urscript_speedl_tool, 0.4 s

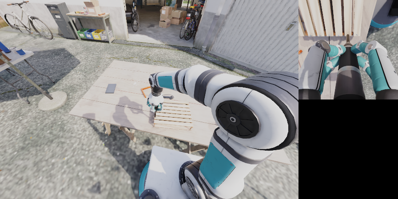R 46 595 405, 2 100 -2, -86 1 -50, 28, tips 0 -22 145, 22 -7 145, 13 18 145, -13 18 144, -21 -7 145. Base. Head 13 51. Camera 1577, 0 78 63, 100 0 0

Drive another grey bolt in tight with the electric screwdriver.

speedl(in_tool([0.000, 0.000, 0.000, 0.00, 0.00, 0.00]), a=5)
rq_move(232)
set_thumb([0.000, 0.000, 0.000])
set_index([0.000, 0.000, 0.000])
set_middle([0.000, 0.000, 0.000])
set_ring([0.000, 0.000, 0.000])
set_little([0.000, 0.000, 0.000])
set_base([0.000, 0.000, 0.000])
set_head([0.00, 0.00])
